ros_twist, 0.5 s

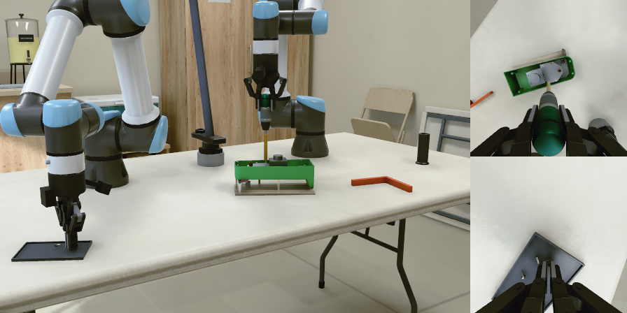R 580 -657 33, 0 0 -100, 99 11 0, 4. L 361 -1 263, 0 1 -100, -71 -71 -1, 33. Camera 1699 -909 452, -84 50 -21, 51 86 0

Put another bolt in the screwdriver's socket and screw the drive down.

right_twist: {linear: {x: -0.010, y: -0.039, z: 0.000}, angular: {x: -0.01, y: 0.01, z: 0.00}}
right_gripper: {position: 0.004}
left_twist: {linear: {x: 0.000, y: 0.000, z: 0.000}, angular: {x: 0.00, y: 0.00, z: 0.00}}
left_gripper: {position: 0.023}
